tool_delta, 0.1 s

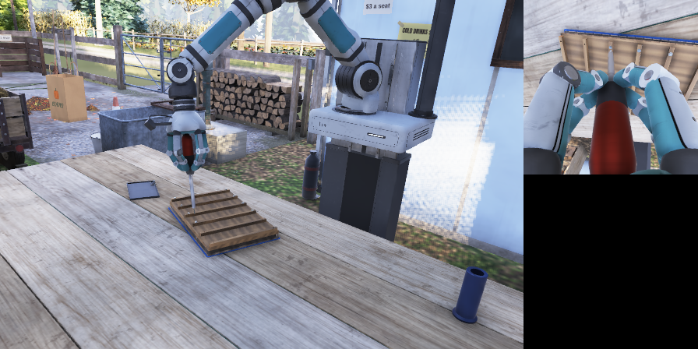R -180 345 983, 13 96 -24, 39 18 91, 20, tips 0 -18 145, 18 -5 145, 11 14 145, -10 14 145, -17 -6 146. Base. Camera 1293, 2 34 94, 100 -5 0

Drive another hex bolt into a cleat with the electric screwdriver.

R461466509487511489485t502520487i471508478m487482486r517475479l528506480 B500500500
